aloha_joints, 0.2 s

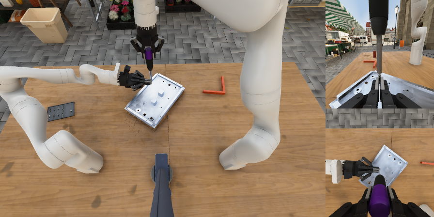R joints 41 32 -6 60 3 88 -46, 444 45 327, 0 1 -100, 0 -100 -1, 31. L joints -46 91 -66 109 -15 33 122, 446 69 138, -9 -99 -11, -100 9 0, 2. Camera -94 -2 808, 49 -1 -87, -2 -100 0
[-0.803, 1.586, -1.152, 1.895, -0.264, 0.584, 2.128, 0.02, 0.715, 0.558, -0.103, 1.040, 0.048, 1.543, -0.804, 0.36]

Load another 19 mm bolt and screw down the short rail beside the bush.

[-0.802, 1.576, -1.161, 1.900, -0.270, 0.581, 2.121, 0.00, 0.715, 0.558, -0.103, 1.038, 0.048, 1.545, -0.804, 0.01]
